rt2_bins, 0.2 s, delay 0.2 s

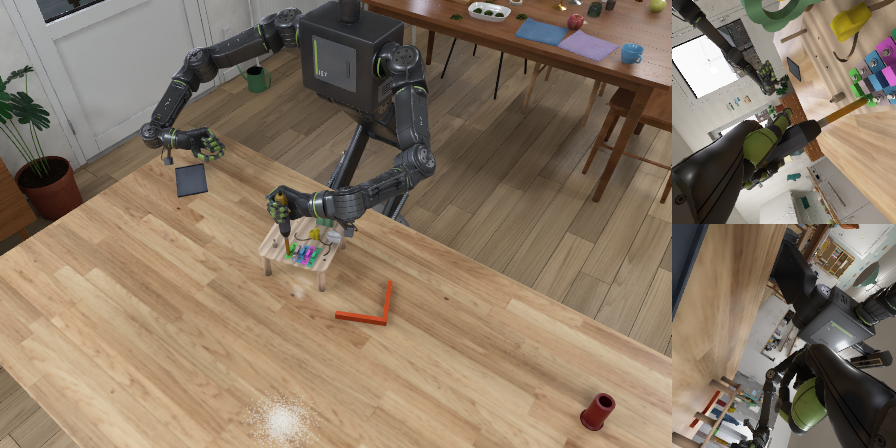R 474 -164 902, 16 98 -12, -99 16 -1, 0, tips 17 39 106, 19 51 108, 6 43 70, -10 41 62, -22 40 56. L 666 211 1000, 83 -46 -31, 50 86 7, 0, tips 65 -96 79, 21 -30 72, 5 -28 60, -11 -27 54, -27 -33 61. Base. Camera 1253 895 1890, -55 -43 -71, -60 80 -2

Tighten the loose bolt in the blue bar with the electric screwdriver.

0 128 128 128 128 128 128 255 128 128 128 128 128 128 128 128 128 128 128 128 128 128 128 128 128 127 128 128 128 255 128 128 128 128 128 128 128 128 128 128 128 128 128 128 128 128 128 128
